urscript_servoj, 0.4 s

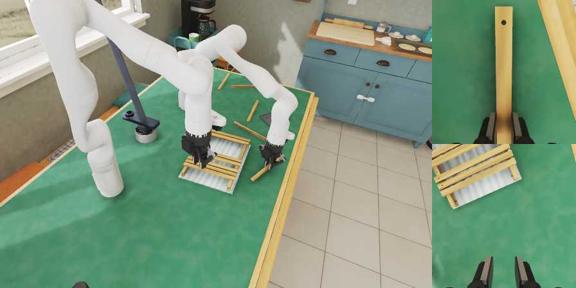R joints -24 14 -38 102 6 67 55, 420 -264 270, 0 6 -100, 95 -33 -2, 24. L joints 36 58 21 67 -21 59 -81, 611 62 35, 0 0 -100, 93 -37 0, 15. Camera 678 -801 889, -26 69 -67, 91 40 5
servoj([-0.4155, 0.2376, -0.6715, 1.7758, 0.0995, 1.1682, 0.9592]) # right
rq_move(183) # right
servoj([0.6255, 1.0067, 0.3731, 1.1745, -0.3685, 1.0292, -1.4106]) # left
rq_move(210) # left

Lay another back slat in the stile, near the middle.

servoj([-0.7257, 0.3245, -0.8594, 1.8435, -0.2130, 1.0520, 1.3198]) # right
servoj([0.4895, 0.8123, 0.2737, 1.2965, -0.5006, 1.0392, -1.2987]) # left
rq_move(220) # left
